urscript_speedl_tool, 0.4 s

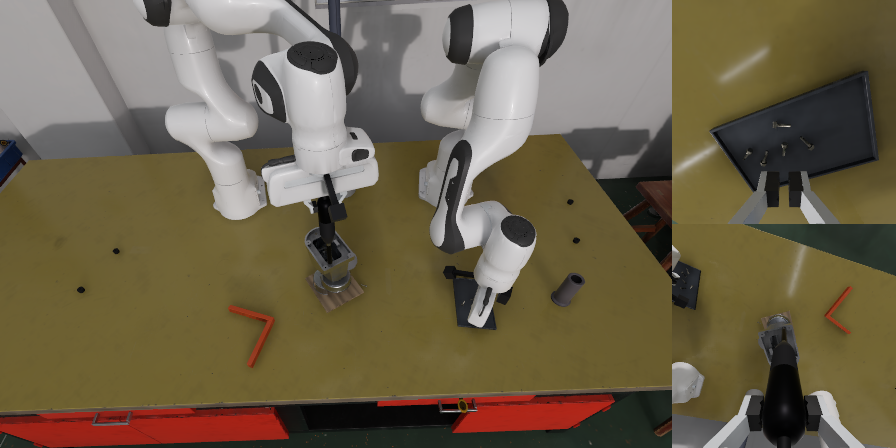R -42 488 494, -1 100 0, -96 -1 -28, 33. L 337 841 478, -2 100 1, 48 0 88, 7. Camera 884, -3 74 67, 100 4 0

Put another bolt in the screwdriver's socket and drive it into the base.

speedl(in_tool([0.000, 0.000, 0.000, 0.00, 0.00, 0.00]), a=5) # right
rq_move(183) # right
speedl(in_tool([-0.004, 0.001, 0.013, 0.00, -0.02, 0.00]), a=5) # left
rq_move(227) # left
